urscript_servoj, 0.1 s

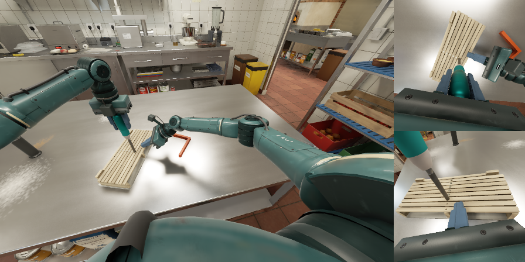R joints 68 17 -88 60 121 -33 119, 595 56 57, 22 80 -56, 96 -27 0, 0. L joints 87 16 -77 62 81 -100 30, 578 102 200, 1 0 -100, -26 -97 -1, 35. Torso joints 353. Base. Head -21 42. Camera 107 -30 528, 70 -26 -67, -35 -93 0
servoj([1.1798, 0.2923, -1.5343, 1.0429, 2.1197, -0.5782, 2.0797]) # right
rq_move(255) # right
servoj([1.5244, 0.2809, -1.3378, 1.0809, 1.4174, -1.7389, 0.5182]) # left
rq_move(175) # left
set_torso([0.353])
set_base([0.000, 0.000, 0.0000])
set_head([-0.3626, 0.7328])

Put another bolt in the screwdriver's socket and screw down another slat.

servoj([1.1793, 0.2903, -1.5332, 1.0386, 2.1209, -0.5805, 2.0776]) # right
servoj([1.5173, 0.2823, -1.3402, 1.0838, 1.4145, -1.7297, 0.5096]) # left
rq_move(255) # left
